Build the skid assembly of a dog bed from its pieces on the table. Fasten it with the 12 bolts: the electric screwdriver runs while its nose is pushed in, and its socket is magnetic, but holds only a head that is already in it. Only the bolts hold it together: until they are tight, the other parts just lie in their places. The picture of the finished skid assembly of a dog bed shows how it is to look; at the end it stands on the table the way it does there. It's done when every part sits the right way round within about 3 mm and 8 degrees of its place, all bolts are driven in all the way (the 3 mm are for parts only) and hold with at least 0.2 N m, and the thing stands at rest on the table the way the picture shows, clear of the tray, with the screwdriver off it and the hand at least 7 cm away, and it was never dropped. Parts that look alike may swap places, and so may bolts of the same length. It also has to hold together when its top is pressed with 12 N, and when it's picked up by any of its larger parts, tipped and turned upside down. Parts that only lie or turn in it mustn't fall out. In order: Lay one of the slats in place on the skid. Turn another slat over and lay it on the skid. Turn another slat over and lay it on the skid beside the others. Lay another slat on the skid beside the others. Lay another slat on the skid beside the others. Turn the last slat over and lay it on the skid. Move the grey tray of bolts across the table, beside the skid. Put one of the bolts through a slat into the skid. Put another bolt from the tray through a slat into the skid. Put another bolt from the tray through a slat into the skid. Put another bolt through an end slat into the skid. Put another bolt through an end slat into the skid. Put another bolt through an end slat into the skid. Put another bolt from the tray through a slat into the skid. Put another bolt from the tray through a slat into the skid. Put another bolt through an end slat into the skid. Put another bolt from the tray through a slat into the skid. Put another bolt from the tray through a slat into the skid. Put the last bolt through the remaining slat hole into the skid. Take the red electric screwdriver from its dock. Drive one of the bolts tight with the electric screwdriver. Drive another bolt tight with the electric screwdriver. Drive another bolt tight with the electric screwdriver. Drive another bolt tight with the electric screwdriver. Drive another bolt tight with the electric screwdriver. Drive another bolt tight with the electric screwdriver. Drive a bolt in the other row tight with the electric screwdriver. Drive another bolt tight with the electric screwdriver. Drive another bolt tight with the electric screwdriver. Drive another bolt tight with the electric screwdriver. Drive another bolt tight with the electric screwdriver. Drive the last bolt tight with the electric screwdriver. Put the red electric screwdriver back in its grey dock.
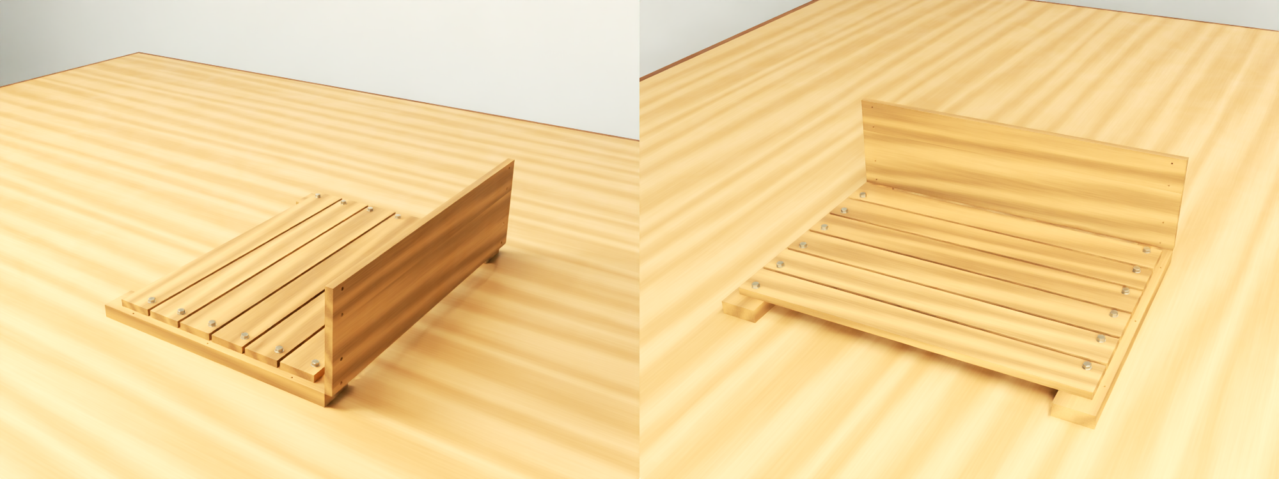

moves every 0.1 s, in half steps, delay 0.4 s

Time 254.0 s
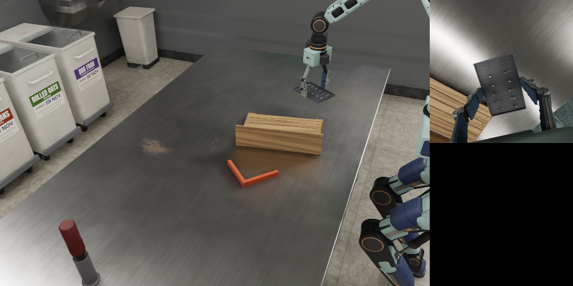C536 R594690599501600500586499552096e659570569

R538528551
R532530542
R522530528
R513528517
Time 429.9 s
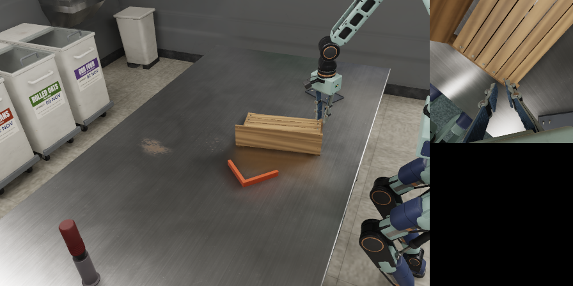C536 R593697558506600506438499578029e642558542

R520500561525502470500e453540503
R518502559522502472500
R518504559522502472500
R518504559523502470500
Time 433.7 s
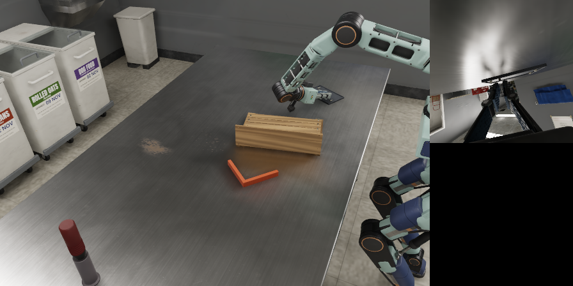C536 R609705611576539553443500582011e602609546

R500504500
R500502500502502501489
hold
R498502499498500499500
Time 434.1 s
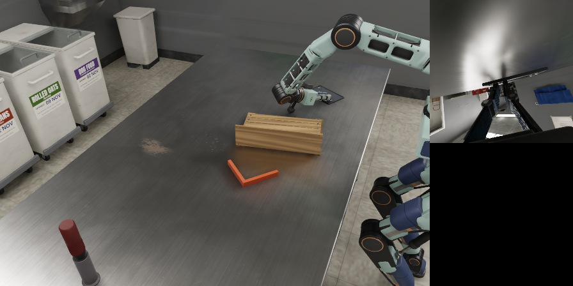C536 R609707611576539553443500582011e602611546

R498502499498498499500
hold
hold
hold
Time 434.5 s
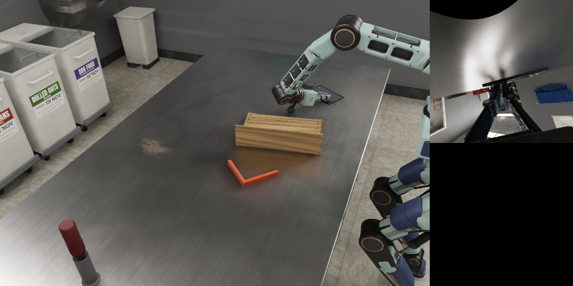C536 R609708611576538552444499583006e602611546

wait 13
R500494500
R500482500
R485474489496500507500
R461474472491500514500
R439478454485502520500
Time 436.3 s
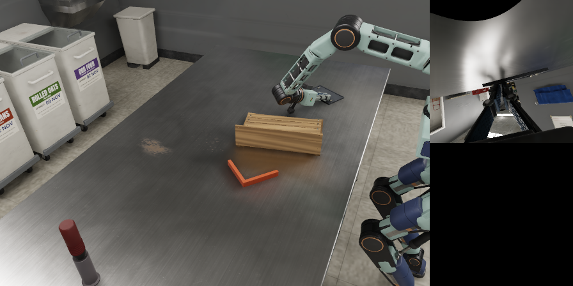C536 R609708611576538553443500582006e601611546

R427484442481502525500
R418486437480502529500
R414486435479500531500
R414488435477500530500
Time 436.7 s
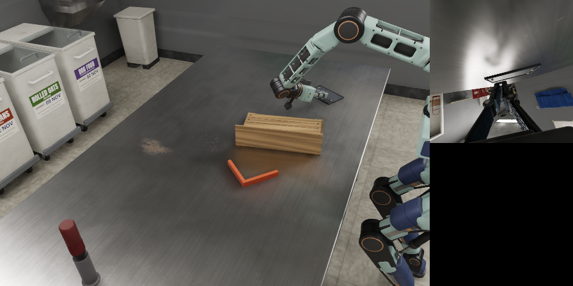C536 R601702605572549550443500582006e603603544

R415488433477502532500e518468504
R415490433478502533500
R414492435478500533500
R414494435477500530500
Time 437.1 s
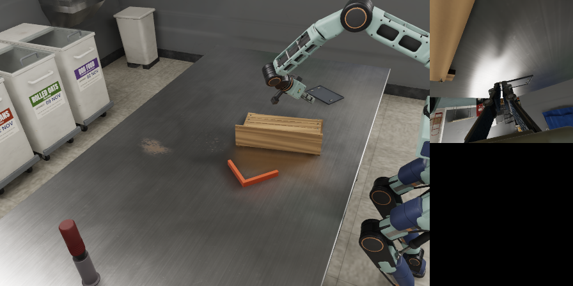C536 R586699593561568542443500582006e606596542

R417494434477500530500
R415494433477500532500
R414494435477500532500
R412496437477502532500
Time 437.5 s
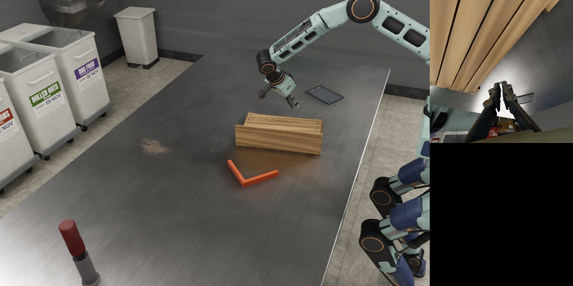C536 R567697579543585529443500582006e609590542

R411496439478502533500
R412498437478500533500
R414500435477500532500
R419504439477500530500
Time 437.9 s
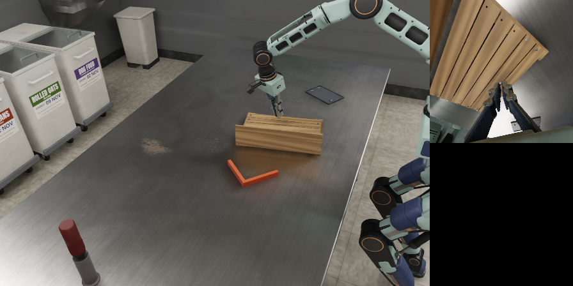C536 R549696564522597514443501582006e610588542

R424506445480500527500
R437510456485500525500e498520518
R451516463487500519500
R472520478492500512500
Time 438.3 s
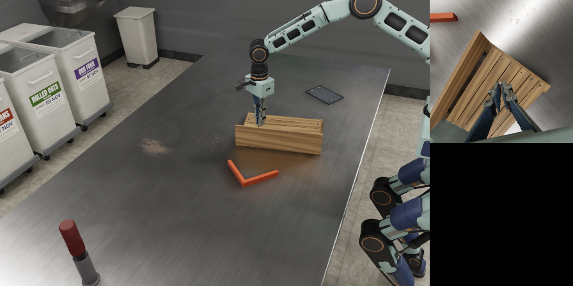C536 R530695550499600497444502583006e610589544

R490522492496500505500
R500516500
R502508501
hold
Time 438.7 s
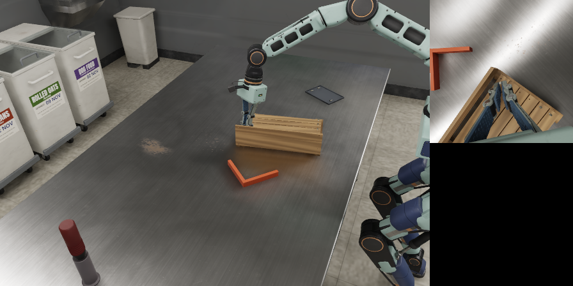C536 R517698541483598487443502582006e609594547

hold
hold
hold
hold
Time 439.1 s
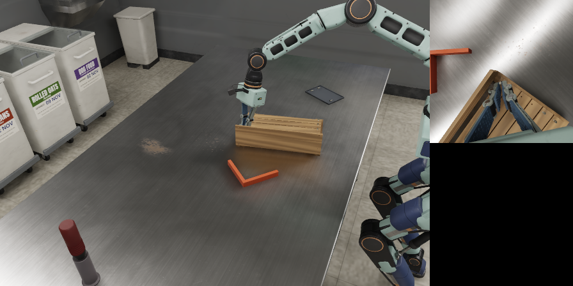C536 R517700541482597486443502582006e609595548

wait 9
R500504500501500503500
R500508500503500505500
R500508500503500505500
R499506502
R499504502499500502500
R500502500497500503500
R501500498496500501500
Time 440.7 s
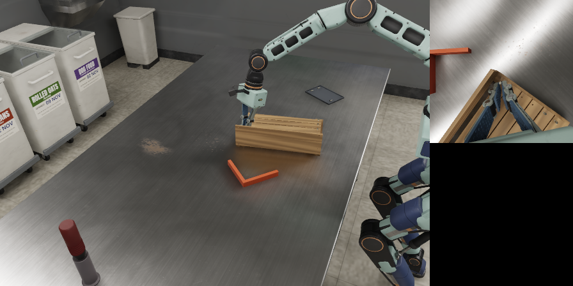C536 R517701541481597487443500582006e609594548

R501500498494500498500
R500504500497500495500
R500504500501500492500
R500504500504500493500
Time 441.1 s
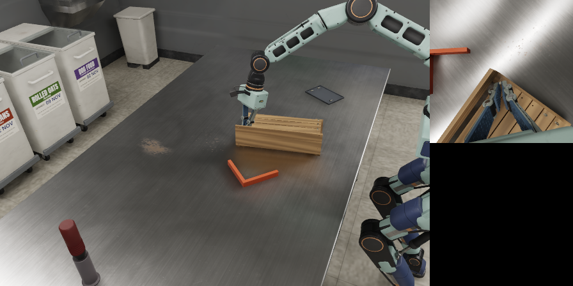C536 R517702541479597486443499582006e610594548

R501502498509500497500
R500500500510500501500
R500500500507498504500
R499502502502500507500
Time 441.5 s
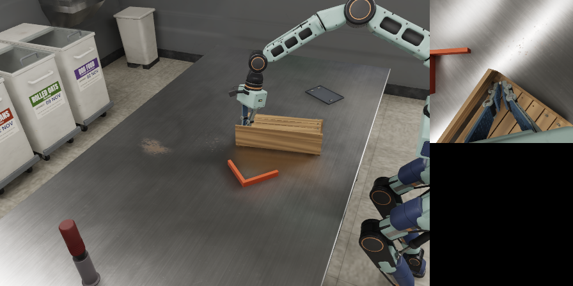C536 R517702541482597485443503582006e609597548

R499502502499500510500
R500502500495500509500
R500502500492500504500
R498502499495500496500
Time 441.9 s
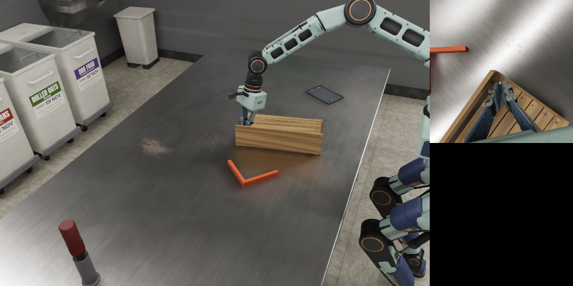C536 R517702541482598490443498582006e608595545

R498504499500500494500
R498504499502500494500
hold
hold
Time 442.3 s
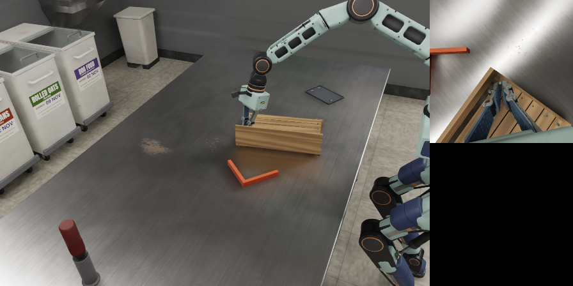C536 R517702541477596486443498582006e610594549

hold
hold
hold
Re494490479
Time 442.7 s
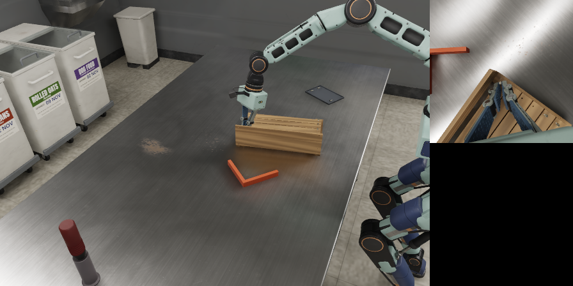C536 R517702541481597487443499582006e609595547

hold
hold
hold
hold
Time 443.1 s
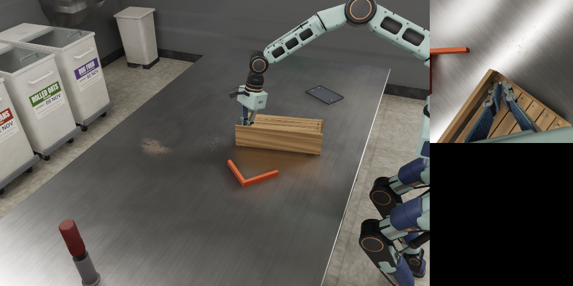C536 R517702541480597487443499582006e609595548

hold
hold
hold
hold
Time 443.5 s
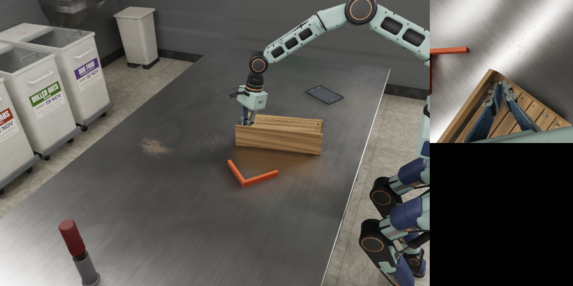C536 R517702541480597487443499582006e608594545

hold
hold
hold
hold
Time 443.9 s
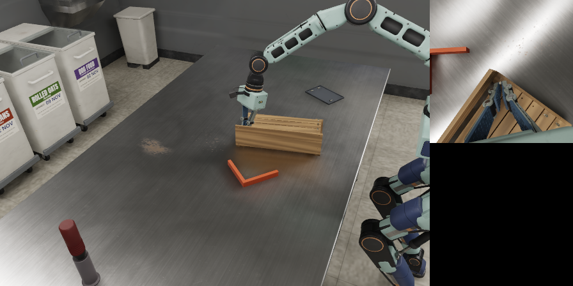C536 R517702541480597487443499582006e608594545

hold
hold
hold
hold
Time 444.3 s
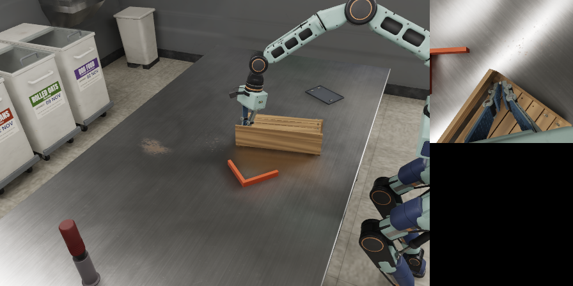C536 R517702541480597487443499582006e608594545

hold
hold
hold
hold
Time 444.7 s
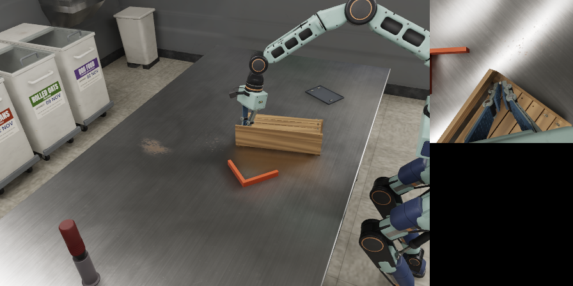C536 R517702541480597487443499582006e608594545

hold
hold
hold
hold
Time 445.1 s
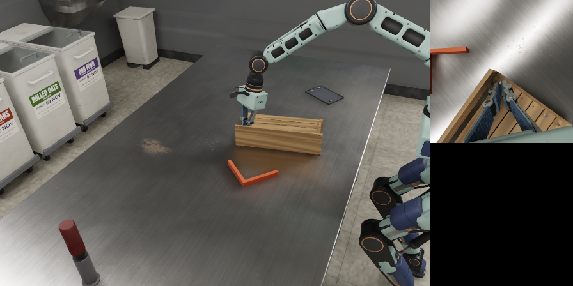C536 R517702541480597487443499582006e608594545

hold
hold
hold
hold
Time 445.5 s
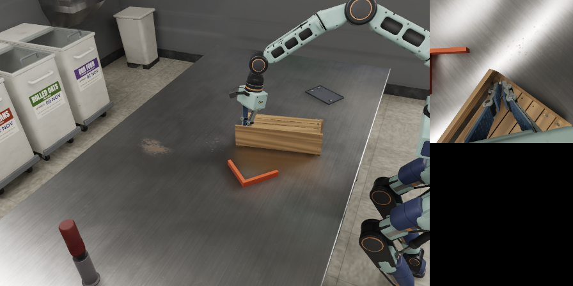C536 R517702541480597487443499582006e608594545

hold
hold
hold
hold
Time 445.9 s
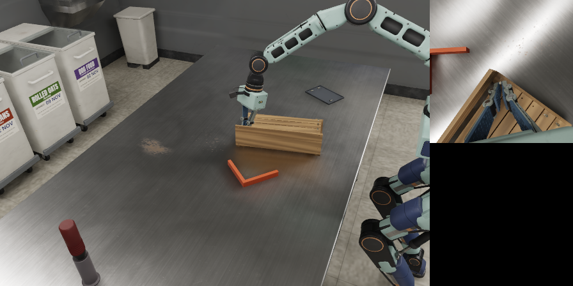C536 R517702541480597487443499582006e608594545

hold
hold
hold
hold
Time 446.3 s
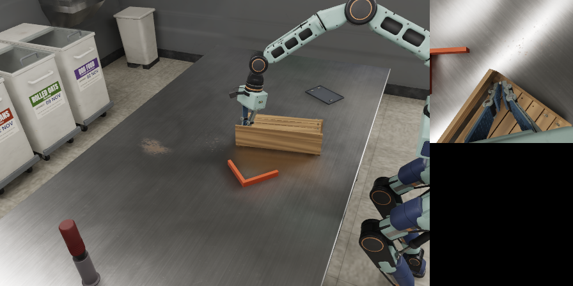C536 R517702541480597487443499582006e608594545

hold
hold
hold
hold
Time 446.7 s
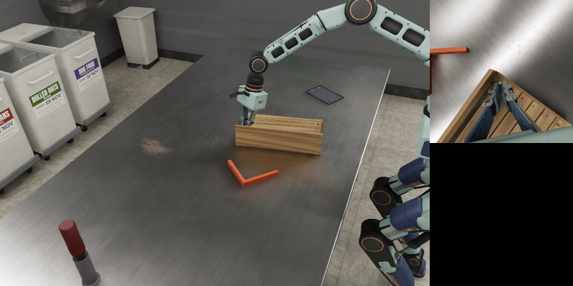C536 R517702541480597487443499582006e608594545

hold
hold
hold
hold
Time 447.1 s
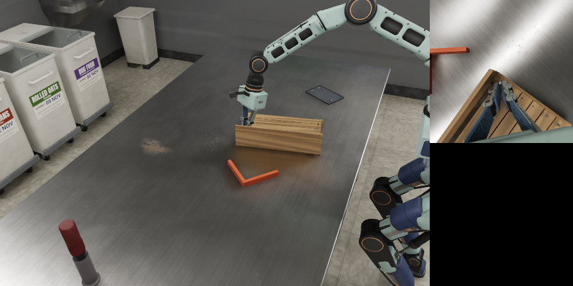C536 R517702541480597487443499582006e608594545

hold
hold
hold
hold
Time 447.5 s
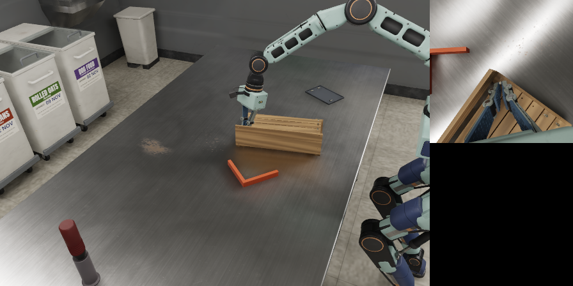C536 R517702541480597487443499582006e608594545

hold
R500502500500500500514
R500502500500500500505
hold
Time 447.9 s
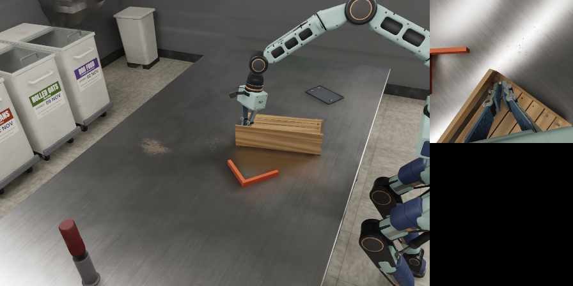C536 R517702541480597487443499582006e608594545

hold
R503502499
R502496501
R503490503
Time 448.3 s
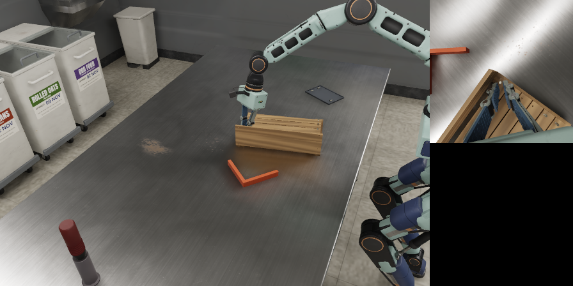C536 R517702541480597487443499582011e608594545

R503482503
R510480508501500498500
R527484526507500492500
R545488549512500483500
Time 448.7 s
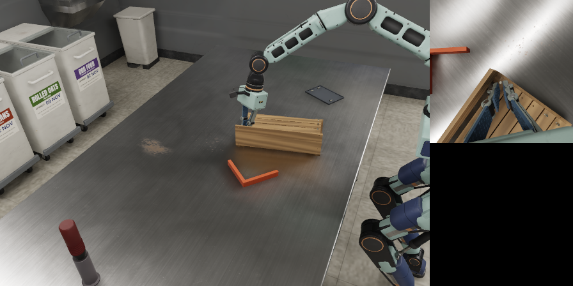C536 R517702541480597487443499582011e608593545

R559490562514500477500
R567494571517502474517
R572496581520502473500
R574496582520502471500
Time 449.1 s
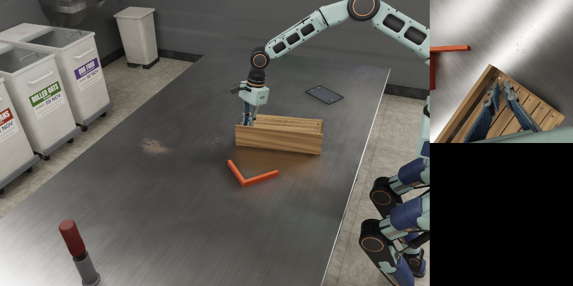C536 R521698545484598490443499582011e610589545

R573498584519502468500
R573496579518502470500
R575498578520500471500
R577498579521500469500
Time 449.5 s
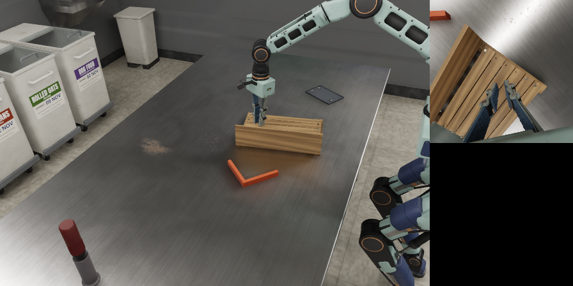C536 R534697559500600501444499583025e611588544

R575502578521502469500
R575504580520502471500
R575504580520502471500
R573504579518502470500
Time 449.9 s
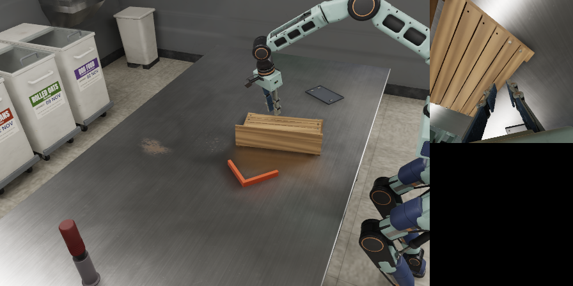C536 R552696578524596517444499583028e610590544

R573506579519500468500
R575504580518500470500
R575504580520500471500
R576506580520502471500
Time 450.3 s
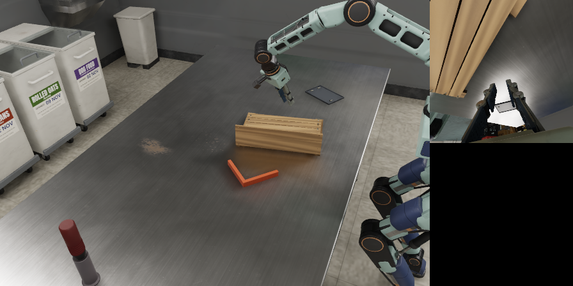C536 R566696593542586528445499584028e608594545

R575508580520502471500
R573508579518500472500
R569510572517500474500
R563514565516500476500e502558526
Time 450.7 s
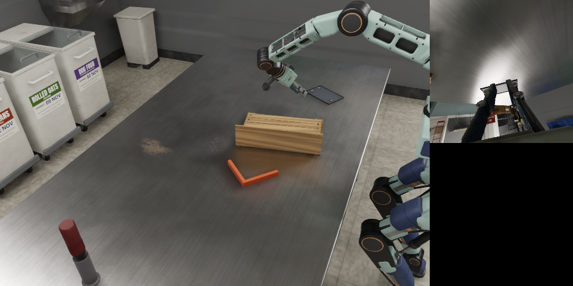C536 R584698613562568540446500584028e605605549

R549516554513500479500
R537516540510500484500
R516516520
R504514506
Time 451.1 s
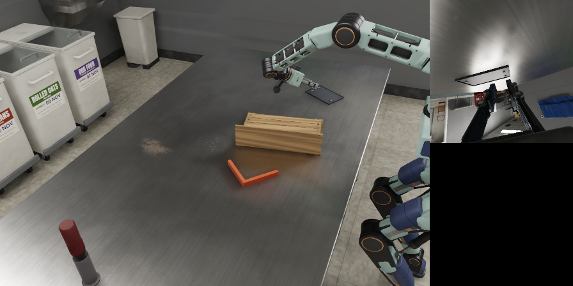C536 R598699628573551546447500585028e604613552

R500510500
hold
hold
hold
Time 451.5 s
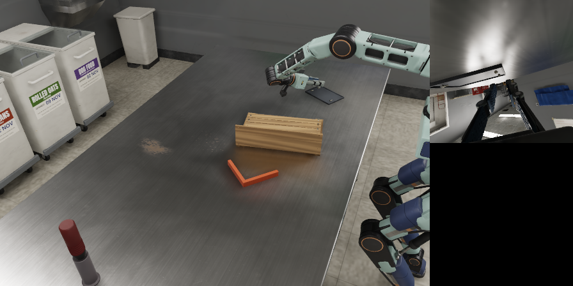C536 R606703636578539548447500585028e605624556

hold
hold
hold
hold
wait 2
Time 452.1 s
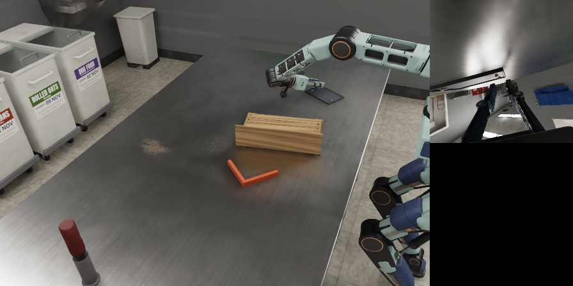C536 R606704636578539549447500585028e605624556

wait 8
R500502500506500502483
R501504498516500510500
R501506498520500511500
R501506498
R500508500504500501500
R500508500
R500508500
